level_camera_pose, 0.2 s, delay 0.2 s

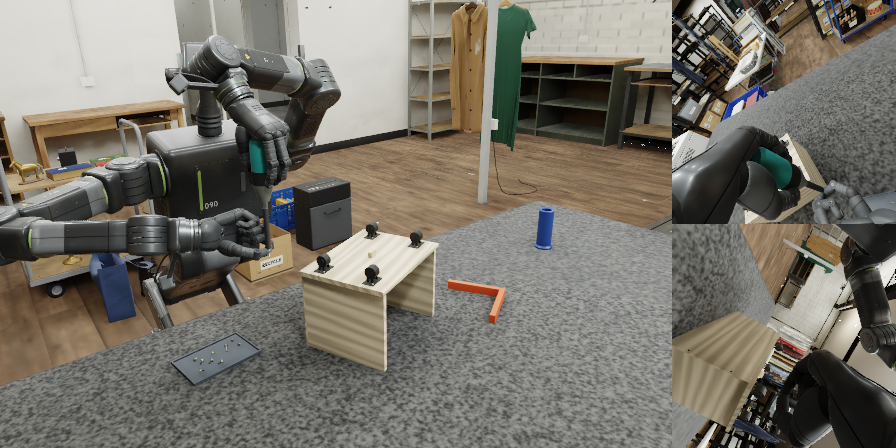R -137 387 896, 92 22 -31, 33 -2 95, 0, tips 19 39 107, 19 51 108, 7 45 63, -10 43 56, -22 42 51. L -140 244 892, 0 100 1, -82 -1 57, 29, tips 15 -23 124, 23 -67 125, 6 -67 125, -10 -43 56, -22 -42 51. Base. Camera 600, -2 35 94, 100 4 0
R466597474592522469533498595000t500500500i500500500m500500500r500500500l500500500 L465561473500600501418499557029t500500500i500500500m500500500r500500500l500500500 B500500500

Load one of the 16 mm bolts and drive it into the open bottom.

R465596474t501515490i503487491m500500501r500499500l501500501 L464561473500600501418500557014t503473492i498515495m500512496l501501500
